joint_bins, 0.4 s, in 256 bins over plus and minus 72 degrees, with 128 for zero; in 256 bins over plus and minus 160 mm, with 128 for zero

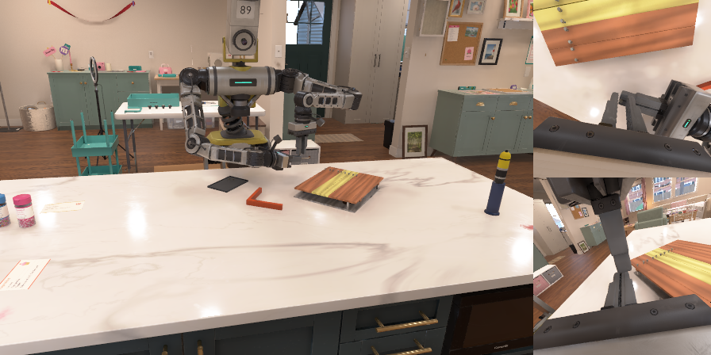R joints 33 1 -49 71 -76 67 -83, 355 180 99, -36 92 -15, 93 37 0, 2. L joints 70 54 -75 123 -100 95 -91, 360 193 131, 0 0 -100, 38 -93 0, 15. Torso joints 384. Base. Camera 1789 -300 559, -91 22 -34, 23 97 2

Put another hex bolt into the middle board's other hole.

128 128 128 128 128 128 128 0 126 128 127 128 126 126 128 35 128 128 128 128
